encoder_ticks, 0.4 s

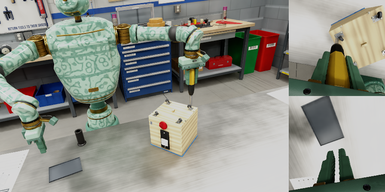R joints 88 35 -101 76 114 -88 -23, 548 -237 171, 0 0 -100, 100 0 0, 9. L joints 89 64 -76 79 128 -123 58, 498 461 321, -1 -1 -100, 1 -100 1, 28. Torso joints 378. Base. Camera 1318 51 730, -87 19 -46, 26 96 -9
3053,2449,897,2910,3346,1046,1785,9,3066,2771,1187,2950,3507,654,2707,28,378,0,0,2048

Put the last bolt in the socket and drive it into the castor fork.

3053,2447,898,2909,3347,1046,1785,9,3061,2768,1186,2947,3503,657,2704,0,378,0,0,2048
